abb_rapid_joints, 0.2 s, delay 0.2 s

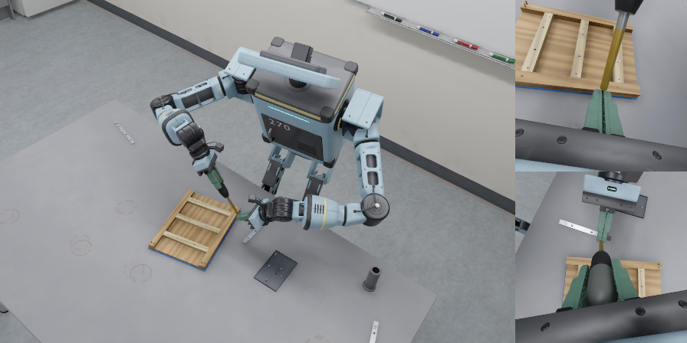R joints 92 43 -57 110 -85 80 -52, 476 -105 983, -1 57 -82, 92 33 22, 31. L joints 87 35 -77 102 -89 48 -35, 475 -5 857, 0 -75 -66, -100 0 1, 1. Torso joints 410. Base. Camera 1486 517 2212, -65 -30 -70, -48 87 7
T_ROB_R: MoveAbsJ [92.4,43.0,-57.1,110.3,-84.7,79.9,-51.9], vmax, fine, tool0;
T_ROB_R: g_MoveTo 30.6;
T_ROB_L: MoveAbsJ [86.7,34.6,-77.2,102.1,-88.7,47.6,-35.1], vmax, fine, tool0;
T_ROB_L: g_MoveTo 1.1;
Set_torso [410.1];
Set_base [0.0,0.0,0.0];

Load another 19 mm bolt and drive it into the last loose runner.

T_ROB_R: MoveAbsJ [92.2,42.9,-56.9,110.3,-84.8,79.9,-58.1], vmax, fine, tool0;
T_ROB_R: g_MoveTo 0.0;
T_ROB_L: MoveAbsJ [86.7,34.6,-77.1,102.1,-88.5,47.6,-35.3], vmax, fine, tool0;
T_ROB_L: g_MoveTo 0.0;
Set_base [0.0,-0.1,0.0];
